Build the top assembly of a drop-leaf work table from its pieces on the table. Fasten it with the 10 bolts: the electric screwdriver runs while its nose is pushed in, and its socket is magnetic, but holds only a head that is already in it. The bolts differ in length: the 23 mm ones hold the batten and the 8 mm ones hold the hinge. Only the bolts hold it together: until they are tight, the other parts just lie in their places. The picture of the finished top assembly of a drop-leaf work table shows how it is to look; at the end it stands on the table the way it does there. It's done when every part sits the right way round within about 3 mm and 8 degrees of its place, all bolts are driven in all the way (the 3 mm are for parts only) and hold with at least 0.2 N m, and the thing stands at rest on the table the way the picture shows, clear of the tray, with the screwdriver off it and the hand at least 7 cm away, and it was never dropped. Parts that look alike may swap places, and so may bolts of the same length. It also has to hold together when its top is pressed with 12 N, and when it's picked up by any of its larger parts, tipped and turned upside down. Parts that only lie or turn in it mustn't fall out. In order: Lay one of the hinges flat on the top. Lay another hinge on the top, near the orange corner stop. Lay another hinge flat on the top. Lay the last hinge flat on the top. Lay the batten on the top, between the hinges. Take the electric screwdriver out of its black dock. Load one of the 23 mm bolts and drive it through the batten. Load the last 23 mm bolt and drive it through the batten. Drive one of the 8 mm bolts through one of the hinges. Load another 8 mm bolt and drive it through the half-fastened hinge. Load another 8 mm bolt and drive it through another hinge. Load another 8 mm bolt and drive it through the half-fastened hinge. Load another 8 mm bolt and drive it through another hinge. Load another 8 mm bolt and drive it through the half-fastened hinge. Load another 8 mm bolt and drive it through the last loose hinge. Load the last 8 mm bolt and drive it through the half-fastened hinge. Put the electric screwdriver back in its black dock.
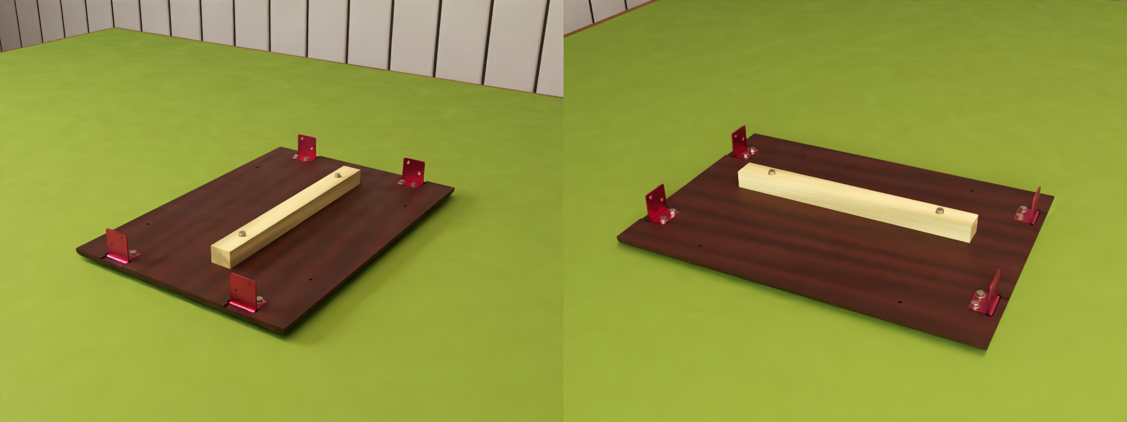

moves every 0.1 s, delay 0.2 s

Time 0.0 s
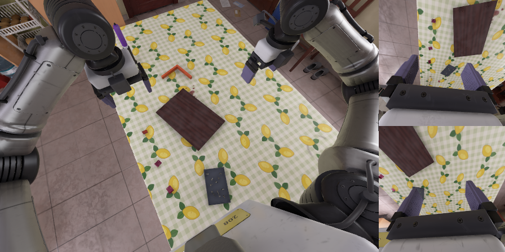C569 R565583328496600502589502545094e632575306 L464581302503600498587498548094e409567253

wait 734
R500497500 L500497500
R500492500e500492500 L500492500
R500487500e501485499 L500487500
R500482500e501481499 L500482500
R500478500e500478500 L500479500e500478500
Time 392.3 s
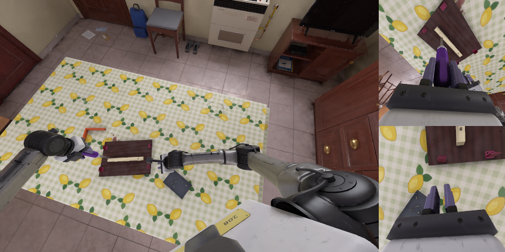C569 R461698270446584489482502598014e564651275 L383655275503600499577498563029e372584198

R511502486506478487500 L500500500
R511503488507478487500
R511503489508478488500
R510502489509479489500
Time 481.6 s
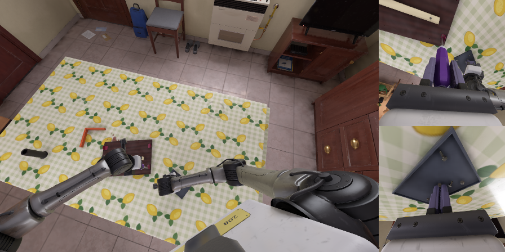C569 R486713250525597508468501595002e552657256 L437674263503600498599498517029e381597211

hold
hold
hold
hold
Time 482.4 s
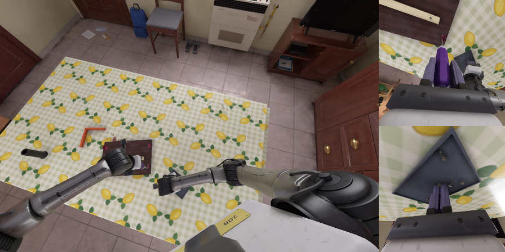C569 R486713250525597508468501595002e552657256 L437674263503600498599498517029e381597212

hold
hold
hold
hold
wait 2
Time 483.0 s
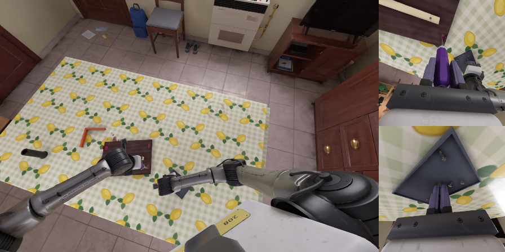C569 R486713250525597508468501595002e552657256 L437674263502600498599498517029e381597212

hold
hold
hold
hold
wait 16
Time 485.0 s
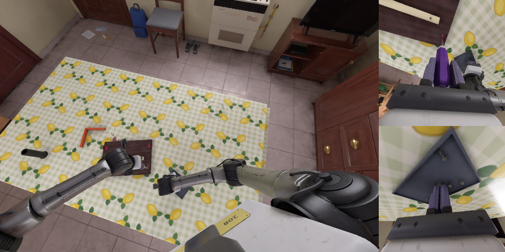C569 R486713250525597508468501595002e552657256 L437674263502600498599498517029e381597212

hold
hold
hold
hold
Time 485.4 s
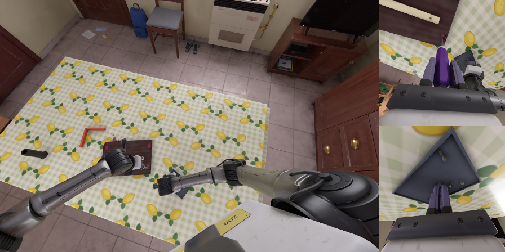C569 R486713250525597508468501595002e552657256 L437674263502600498599498517029e381597212

hold
hold
hold
hold
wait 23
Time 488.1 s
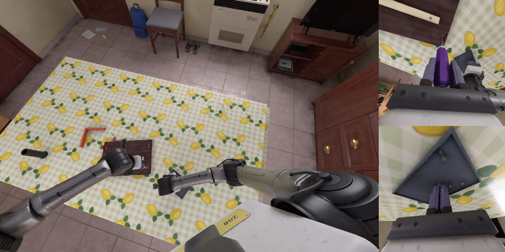C569 R486713250525597508468501595002e552657256 L437674263502600498599498517029e381597212

hold
R501498500 L499501500
R501494501 L497501499501500499500
R500488501500501501500 L492501499501500496500
R498484502499502502500 L488501499501500493500
R494483505498504505500 L483502498502500490500
R490485509497508509500 L480503497502500488500
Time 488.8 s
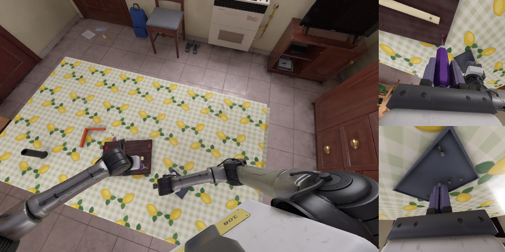C569 R486711250524597508468501595002e553657257 L436674263506600498598495517029e380597209

R485489513496512514500 L478504497503500487500
R481492516496514518500 L479505497503500487500e494494478
R479493517497515520500 L480506497503499487500
R479494518498515521500e513500501 L482504498502499489500
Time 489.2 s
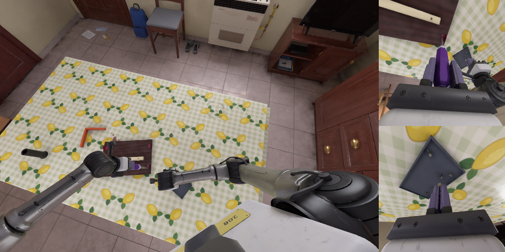C569 R482704254511599501479501598002e556657258 L428675262525597501596475516029e376595198

R479494520499516522500 L486500498502500492500
R478493521501516522500 L490493500502500494500
R477493521502516521500 L495484502501500498500
R478493522503516521500 L500475505500499502500
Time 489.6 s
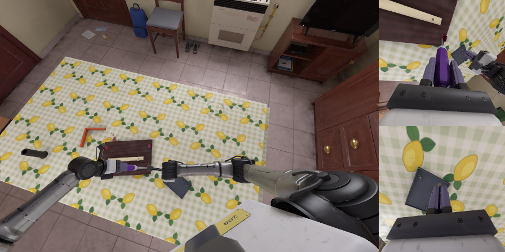C569 R472701263480598498502502600002e560656260 L418675261542591504589458516029e373592191

R479492523504516521500 L507468513499499507500
R479491523506516521500 L512464521498498511500
R479491523507516520500 L515461528497498514500
R479491524508516520500 L517459532497498516500e505481546
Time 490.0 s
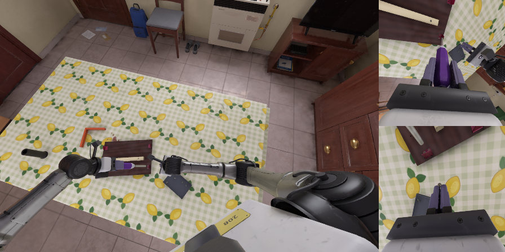C569 R464698271451587510525503597002e563657256 L418665264539592505590460517029e372588192

R479490524509516519500 L520461532497497517500
R480491523510515518500 L521465529497497516500
R481491521509512514500 L522474522498498512500
R483493518506509510500 L522484514499499508500
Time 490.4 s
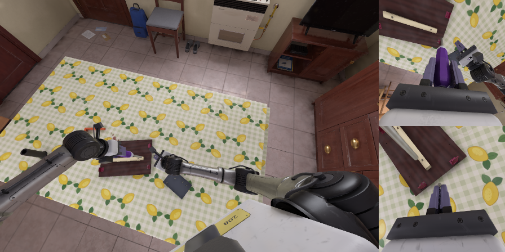C569 R457695280433567533548503588002e562660246 L427649276516599501596484521029e376582210

R487494514504506506500 L519493506499500504500
R492496509 L514498502
R496498504 L507500500500500500500
hold
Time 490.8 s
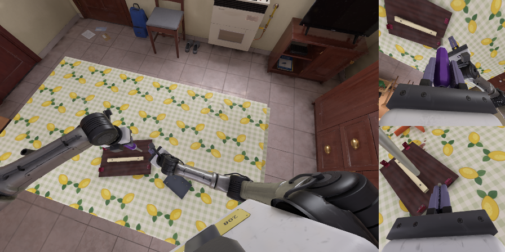C569 R450693288430551549559504581002e555659239 L436641283503600499597498523029e381578224

hold
hold
hold
L500499500
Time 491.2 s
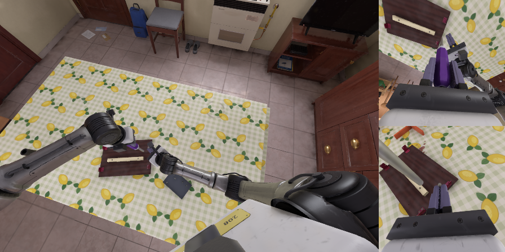C569 R449692289430551550559504580002e553659239 L438641283502600499597498523029e382578226

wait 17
L500499501
R500499500 L502500503500499500500
L503500506500498500500
L504501509500498500500
L504501510500498500500
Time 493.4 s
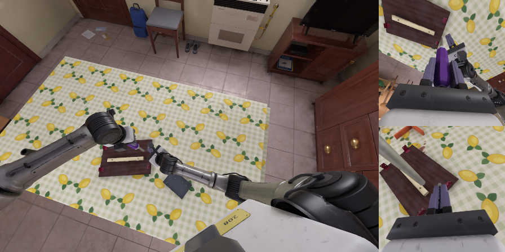C569 R449692289430551550559504580002e554659239 L439642284503600499597498524029e382578226

L503500508500498500500
L502500505
hold
hold
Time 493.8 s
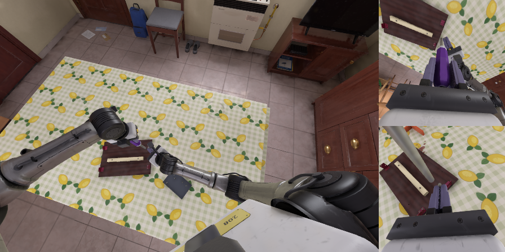C569 R449692289430551550559503580002e553659239 L440642287503600499596498527029e384579229

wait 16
L501499501
L502499501e502496503
L504499501
L505499502
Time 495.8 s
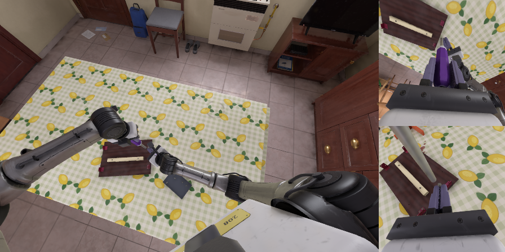C569 R449692289430551550559503580002e554659239 L441642288503600499596498527029e385579230

L505501501
L504500501
R500499500 L502500501
L501501500
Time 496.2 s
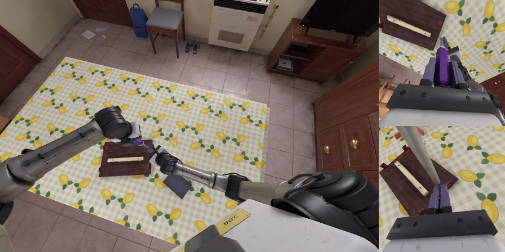C569 R447692289429551549559504581002e552658241 L441642289503600499596498528029e384578232

hold
L500501500
L500501501
L500501501
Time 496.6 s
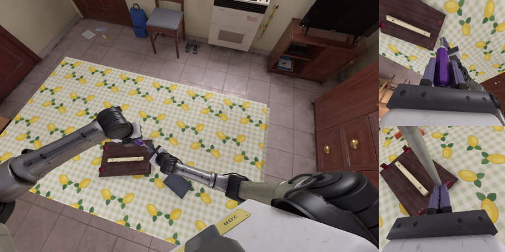C569 R447691289429551549559504581002e552658241 L441643289503600499596498528029e385579232

L500501500
L500501500
L500501500
hold
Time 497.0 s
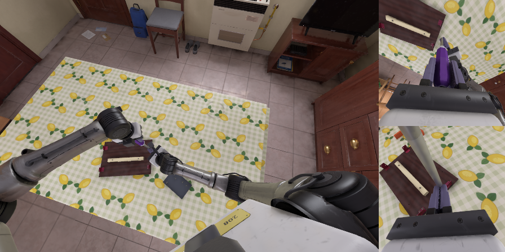C569 R447691289429551549559504581002e552658241 L441644289503600499596498528029e385579232

hold
L499500500
hold
hold
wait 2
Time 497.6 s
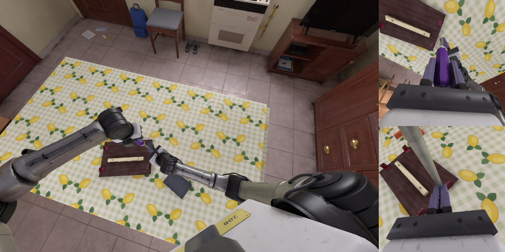C569 R447691289429551549559503581002e552658241 L441644289503600499596498528029e385580232

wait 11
R500500500500500500515
R500500500500500500512
hold
hold
L500499501
hold
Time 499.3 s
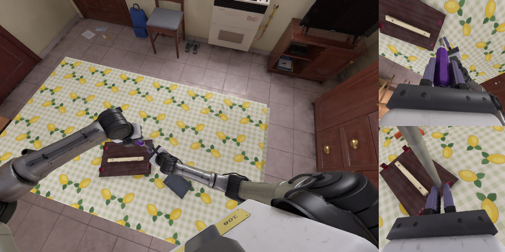C569 R447691289429551549559504581015e552658241 L441644289503600499596498528029e385580232

R501500500
R504501498 L500498501
R507502494 L498499503
R512503490499498499500 L495504507
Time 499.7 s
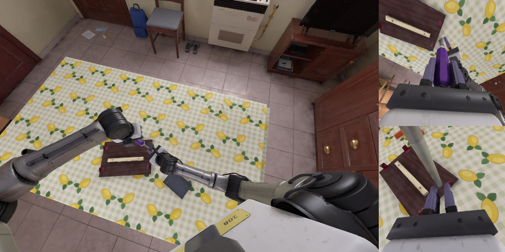C569 R447691289429551549559504581014e552658241 L441644289503600499596498528029e385580232

R516504486497494496500 L491511512
R519506483496490492500 L487519518
R520506481494485488500e526500532 L485525520
R520506479493481485500 L487526517
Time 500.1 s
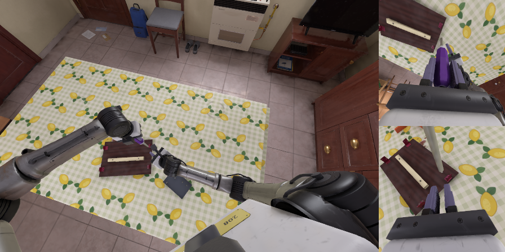C569 R452693285429554545555504583014e558658241 L439647292503600499596498528029e386581233

R521506481493479483500 L491524511
R521506480494479481500 L495518505
R521506480495478481500 L498511501
R521506481496478481500 L500504501
